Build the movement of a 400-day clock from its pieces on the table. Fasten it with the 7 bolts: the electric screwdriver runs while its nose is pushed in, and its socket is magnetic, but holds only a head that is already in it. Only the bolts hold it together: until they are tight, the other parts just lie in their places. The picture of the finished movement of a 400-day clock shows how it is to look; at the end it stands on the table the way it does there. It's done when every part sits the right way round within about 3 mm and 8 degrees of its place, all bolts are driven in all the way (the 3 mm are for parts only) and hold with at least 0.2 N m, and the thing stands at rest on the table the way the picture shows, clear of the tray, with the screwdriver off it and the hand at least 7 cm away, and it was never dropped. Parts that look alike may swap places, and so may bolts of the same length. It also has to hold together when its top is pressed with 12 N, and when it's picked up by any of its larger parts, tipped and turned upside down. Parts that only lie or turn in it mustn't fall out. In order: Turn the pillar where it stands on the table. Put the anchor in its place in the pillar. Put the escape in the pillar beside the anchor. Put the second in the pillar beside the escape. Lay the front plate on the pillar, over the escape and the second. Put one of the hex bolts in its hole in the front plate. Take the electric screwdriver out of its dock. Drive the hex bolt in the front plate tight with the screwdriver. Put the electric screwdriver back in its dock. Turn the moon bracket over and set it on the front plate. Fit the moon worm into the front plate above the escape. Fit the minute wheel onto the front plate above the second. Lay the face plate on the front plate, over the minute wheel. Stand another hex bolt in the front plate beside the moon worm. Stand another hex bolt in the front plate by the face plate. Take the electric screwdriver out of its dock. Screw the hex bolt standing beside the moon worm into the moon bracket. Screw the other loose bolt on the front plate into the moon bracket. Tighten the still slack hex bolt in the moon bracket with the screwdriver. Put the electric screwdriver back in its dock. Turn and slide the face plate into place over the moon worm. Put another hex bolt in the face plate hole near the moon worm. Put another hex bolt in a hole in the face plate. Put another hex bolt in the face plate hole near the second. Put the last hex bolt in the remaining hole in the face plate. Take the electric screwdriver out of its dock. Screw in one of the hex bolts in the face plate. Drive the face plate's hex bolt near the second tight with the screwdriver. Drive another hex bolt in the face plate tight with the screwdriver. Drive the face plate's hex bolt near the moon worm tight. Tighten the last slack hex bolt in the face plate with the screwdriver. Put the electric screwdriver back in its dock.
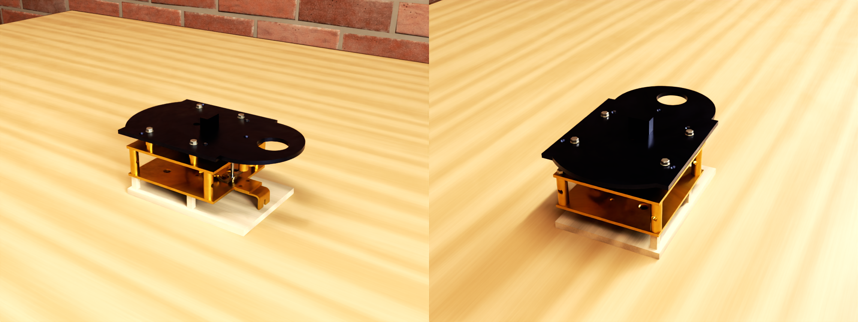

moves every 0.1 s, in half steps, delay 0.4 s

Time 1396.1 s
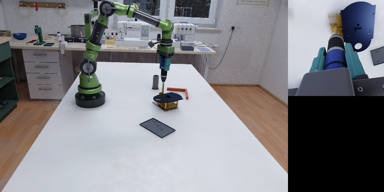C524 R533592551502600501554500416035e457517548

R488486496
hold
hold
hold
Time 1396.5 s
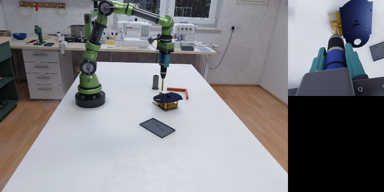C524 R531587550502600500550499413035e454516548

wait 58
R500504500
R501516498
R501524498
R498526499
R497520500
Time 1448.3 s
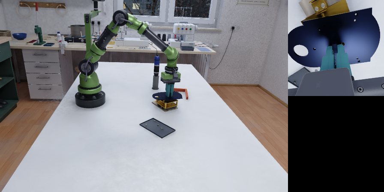C524 R541624534501600500597499522007e474526541

R495498514500554500500
R495496511500552500500
R496496512503552500500
R495496514501552498500
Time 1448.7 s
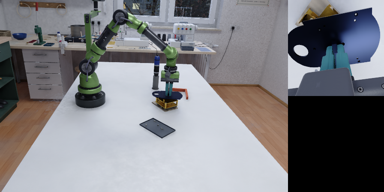C524 R540625536501600499598499483007e474526545

R495496514500554500500
R495496514500554500500
R497498510500546500500
R497500510500534500500
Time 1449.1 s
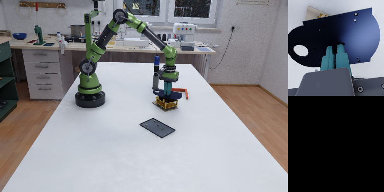C524 R539624539501600499584499445007e473525548

R498502506500520500500
hold
hold
hold
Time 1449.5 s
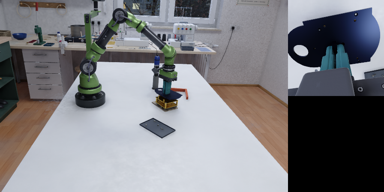C524 R538624542501600499558499419007e473525551

hold
hold
R502498501
hold
R500498500
R500498500500502500500e500500507
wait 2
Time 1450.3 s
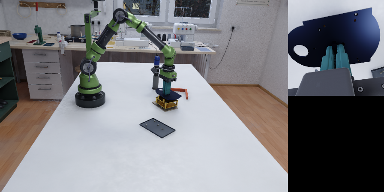C524 R537625542500600499554499416007e473526551

hold
R500496500
hold
hold
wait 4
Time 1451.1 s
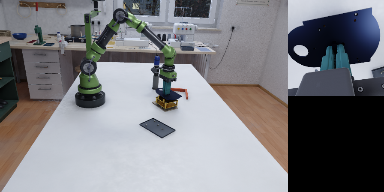C524 R537625542500600499553499415007e473526552

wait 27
R498498499
R494500495
R485502489e492494484
R481502486500498500500
R487500491
hold
R498498499
hold
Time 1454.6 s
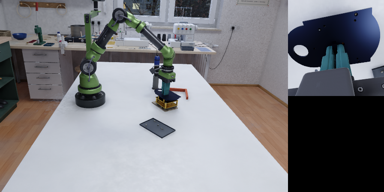C524 R535626540500600499553499416007e472525550

R500498500
hold
hold
hold
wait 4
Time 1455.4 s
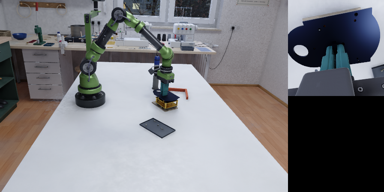C524 R534626540500600499554499416007e471524550

hold
hold
R500498500
R500500500
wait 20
R500502500500500500516
hold
hold
hold
hold
hold
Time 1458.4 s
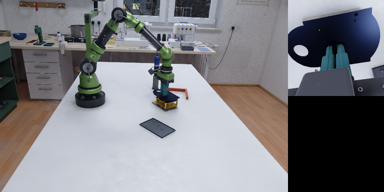C524 R534626540500600499554499416007e471524550

hold
hold
hold
hold
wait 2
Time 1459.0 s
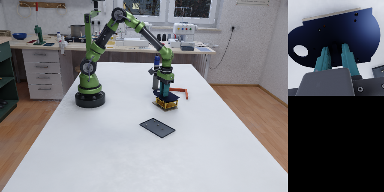C524 R534627540500600499554499416023e472524550

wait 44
R500494500
R500486500
R501474498
R499464494499498502500
R494462471496488505500
R488466445494476508500
R486474421493466510500
R485484408490462510500
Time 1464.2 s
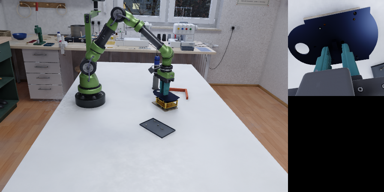C524 R534622540500600499554499416023e469523549

R483494401487460511500
R481500400487458511500
R481502400486458509500
R484502402485460507503
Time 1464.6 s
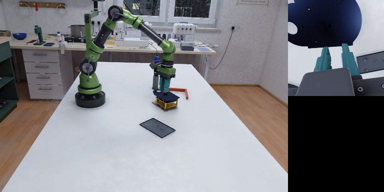C524 R532616526495600494569499428023e468522545

R485514412488464506500
R484532424488468506500
R487556433489472505500
R491572441492476501495
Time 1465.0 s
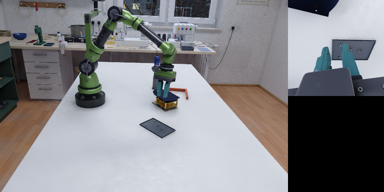C524 R528616505492598482588499453023e469523540

R494572454492482501500
R496562468493486500500
R498542479496490499505
R497524488
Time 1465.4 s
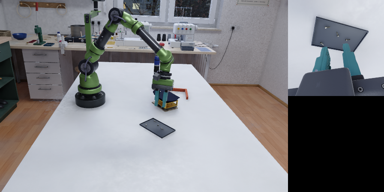C524 R525625488493596472597500475026e474526534

R499510494500498500500
R500504497
hold
hold
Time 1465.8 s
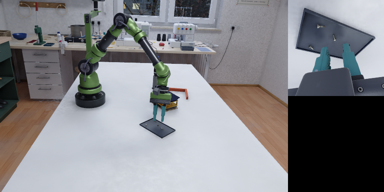C524 R524636482496595468599499484026e478530532

hold
hold
hold
hold
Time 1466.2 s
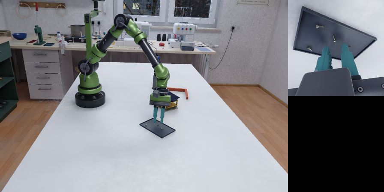C524 R524637481496595468599499485021e478531531

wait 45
R500502500500500500489
R500510500
R497520500498502499500
R497524500
R500522500
hold
hold
hold
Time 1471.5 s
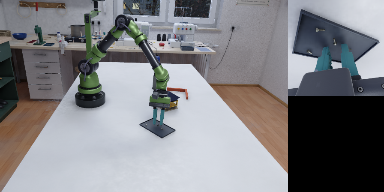C524 R524640481496594467599499484010e480532531

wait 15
R500502500500500500489
hold
hold
hold
R503502500500500500500
hold
hold
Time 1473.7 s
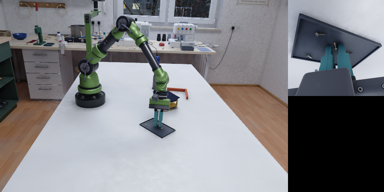C524 R523642481496594467599499484006e481533531

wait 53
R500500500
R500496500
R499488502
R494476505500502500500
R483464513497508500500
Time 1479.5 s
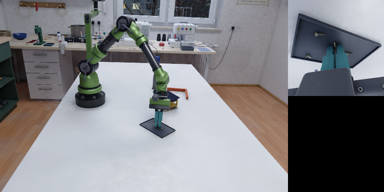C524 R524642481496594467599499484006e481533531

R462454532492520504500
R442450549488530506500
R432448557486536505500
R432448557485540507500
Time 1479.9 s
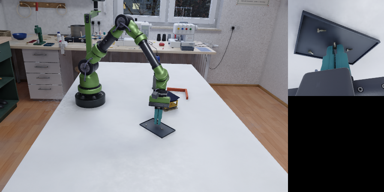C524 R522637482495594467598499481006e478530533

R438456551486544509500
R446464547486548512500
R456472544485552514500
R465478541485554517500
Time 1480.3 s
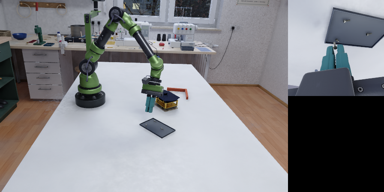C524 R509626494483590461591499458006e468522544

R472482539486558519500
R477484538488558521500e546530521
R483490537489560522500
R489494536491560523500
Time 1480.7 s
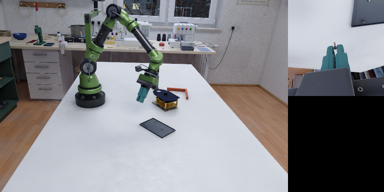C524 R499619504460583462569500427006e467522549

R493494534494560523500
R493496534496560522500
R493496534500560524500
R494496535502560524500
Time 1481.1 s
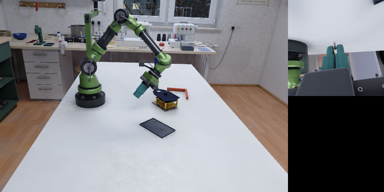C524 R495616512434572480530501405006e478529552

R497496538505560524500
R499494536508560523500
R501494536509558521500
R504494535512558521500
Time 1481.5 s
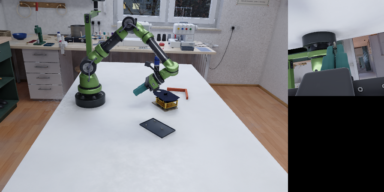C524 R493615519420559512485501401006e487538548

R508494533513560519500
R511496533517560517500e496506445
R517496532518560516500e489500437
R523496529519560514500e485500439
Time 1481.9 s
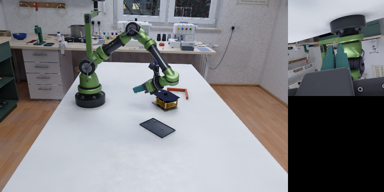C524 R494614527426543551444501417006e491542539

R533498526519558511500e486502448
R541500522521558508500e487504453
R556500518523558506500e491508459
R568502515521558505500e495514466
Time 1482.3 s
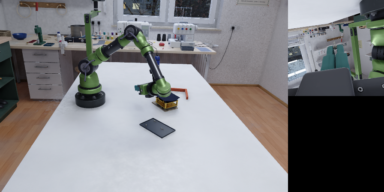C524 R497613534452526584413501451006e489543527

R583506511520556502500e503520475
R591510507520550500500e512526484
R579514503514540498500
R558516502508528499500e517524500
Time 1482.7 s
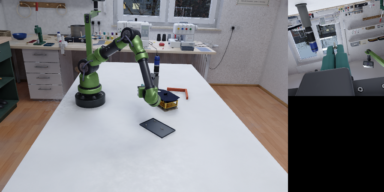C524 R509614538492509599400500492006e487545518

R530520502506516499500
R512522501
R502518501
R499512502
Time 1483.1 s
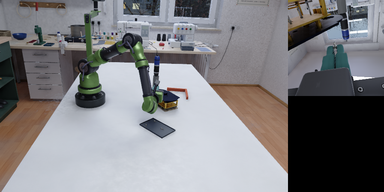C524 R526616539522498598402500522006e490551515

hold
hold
R500500500
hold
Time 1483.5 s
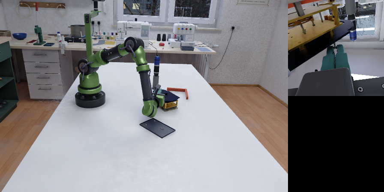C524 R527620540525496597403500525006e492554515

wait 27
R501502498
R503502500498502499500
R503502500e496500492
R503502500
hold
hold
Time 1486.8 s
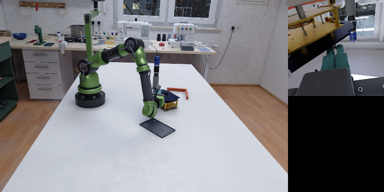C524 R527620540525497597403500525006e492555515

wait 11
R498504499
R500508497
R501508498e497506488
hold
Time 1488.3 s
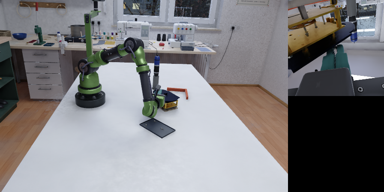C524 R528621540525497597403501525006e492554514

hold
hold
hold
hold
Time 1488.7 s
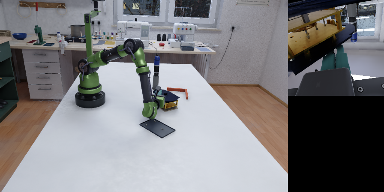C524 R528622539525497597403501525006e491555512

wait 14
R500502500500500500518
hold
hold
hold
hold
hold
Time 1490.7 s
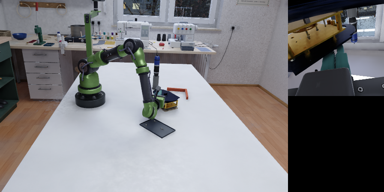C524 R528622539525497597403501525006e491556512

hold
hold
hold
hold
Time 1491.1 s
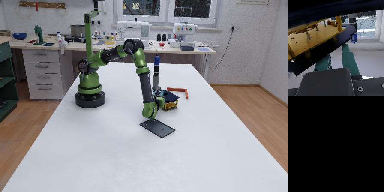C524 R528622539525497597403501525024e491556512

hold
hold
hold
hold
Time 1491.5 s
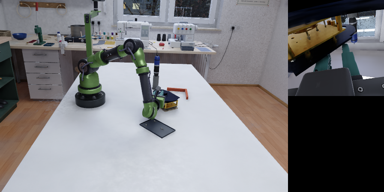C524 R528622539525497597403501525024e491556512

hold
hold
hold
hold
